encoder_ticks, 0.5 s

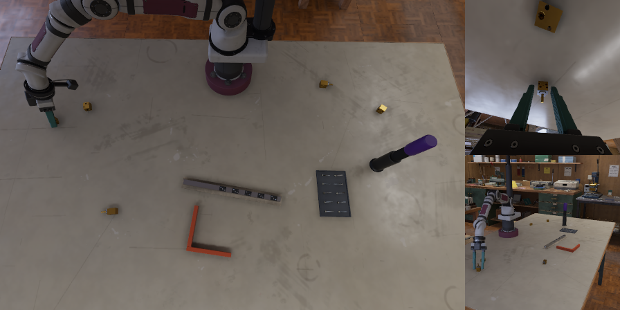R joints 74 66 60 1 34 -26, 196 -599 23, 19 -38 -91, 90 44 0, 34. Camera 559 9 781, -30 1 -95, -1 100 1
2886,2799,2732,2054,2436,1756,34

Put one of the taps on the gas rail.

2884,2803,2736,2051,2422,1765,0
